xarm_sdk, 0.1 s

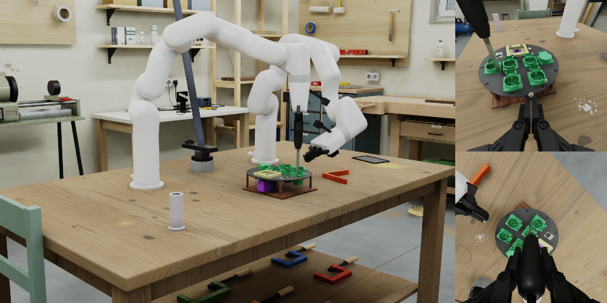R 496 13 241, 2 0 -100, 60 -80 1, 31. L 446 152 105, -24 -87 -44, -97 26 0, 2. Camera 1681 -1496 498, -70 69 -18, 70 72 0
right.set_servo_cartesian([496.0, 13.2, 241.1, 179.3, -1.0, 37.2])
right.set_gripper_position(297)
left.set_servo_cartesian([445.5, 152.3, 105.0, 179.7, -64.2, -104.8])
left.set_gripper_position(18)

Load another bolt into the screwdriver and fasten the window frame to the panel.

right.set_servo_cartesian([496.0, 13.2, 249.1, 179.2, -0.8, 37.3])
right.set_gripper_position(0)
left.set_servo_cartesian([445.6, 152.3, 105.0, 179.7, -64.1, -104.9])
left.set_gripper_position(4)
